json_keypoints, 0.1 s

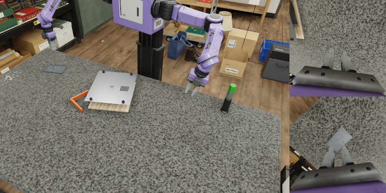R 509 -392 168, 0 -1 -100, 18 98 -1, 25. L 388 606 193, 8 -25 -96, -33 91 -27, 25. Base. Camera 1252 941 919, -62 -45 -65, -60 80 1
{"right": {"points": [509.1, -391.2, 288.4, 505.1, -414.2, 168.6, 513.4, -369.6, 168.3]}, "left": {"points": [377.8, 636.1, 309.0, 380.1, 626.4, 187.3, 395.0, 585.3, 199.3]}, "base": [0.0, 0.0, 0.000]}

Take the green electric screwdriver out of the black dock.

{"right": {"points": [509.6, -392.5, 288.5, 505.6, -415.4, 168.6, 513.9, -370.8, 168.4]}, "left": {"points": [280.6, 725.4, 342.7, 271.2, 731.0, 221.1, 297.3, 694.2, 225.8]}, "base": [-0.1, 0.0, 0.000]}
